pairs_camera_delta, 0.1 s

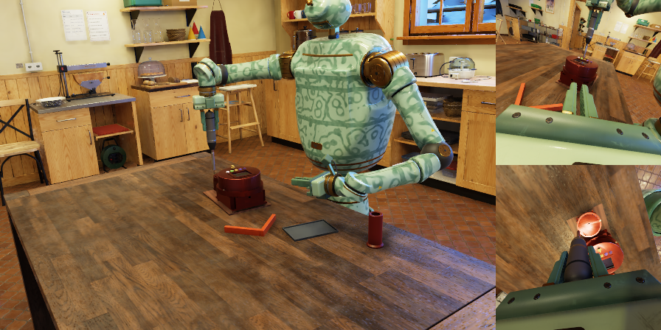R -141 -143 1694, 5 96 29, 97 -12 21, 36. L 157 52 1435, -74 -5 67, 66 -26 70, 8. Base. Camera 615, -6 -96 -29

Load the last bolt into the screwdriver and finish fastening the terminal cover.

R: position x=+1 y=+5 z=+0 grip=-10 | L: position x=+0 y=+0 z=+0 grip=+1 | base forward=+0 left=+0 turn_left=+0.0
